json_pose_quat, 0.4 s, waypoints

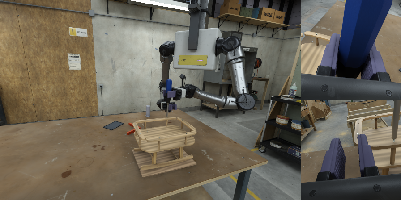R 290 -38 232, 60 78 17, 80 -61 0, 22. L 411 -31 348, 88 -47 -2, -47 -88 0, 32. Base. Camera 1154 319 519, -82 -51 -25, -54 84 3
{"right": {"position": [0.290, -0.038, 0.232], "rotation": [0.338, -0.577, -0.288, -0.686], "gripper": 0.022}, "left": {"position": [0.411, -0.031, 0.348], "rotation": [0.171, 0.692, -0.172, 0.680], "gripper": 0.032}, "base": [0.000, 0.000, 0.000]}

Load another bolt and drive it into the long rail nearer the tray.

{"left": {"position": [0.409, -0.033, 0.346], "rotation": [0.171, 0.691, -0.172, 0.681], "gripper": 0.020}}
